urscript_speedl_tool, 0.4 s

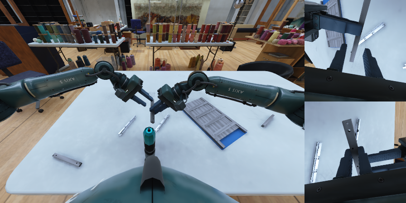R 8 327 307, -70 72 1, -72 -70 0, 14. L -24 308 345, 71 71 0, -71 71 0, 34. Base. Head 0 42. Camera 483, 0 67 74, 100 0 0

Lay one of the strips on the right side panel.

speedl(in_tool([0.000, 0.000, 0.000, 0.00, 0.00, 0.00]), a=5) # right
rq_move(254) # right
speedl(in_tool([0.000, 0.000, -0.023, 0.00, 0.00, 0.00]), a=5) # left
rq_move(175) # left
set_base([0.000, 0.000, 0.000])
set_head([0.00, 0.00])
